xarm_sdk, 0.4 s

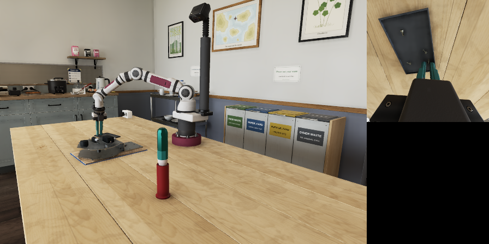R 361 -438 21, 0 -19 -98, 100 -2 0, 10. Camera 809 1027 377, -60 -78 -19, -80 61 1
arm.set_servo_cartesian([361.3, -437.5, 21.0, 180.0, 10.9, 88.9])
arm.set_gripper_position(109)

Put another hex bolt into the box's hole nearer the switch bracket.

arm.set_servo_cartesian([361.6, -437.2, 17.7, 180.0, 10.9, 88.4])
arm.set_gripper_position(76)
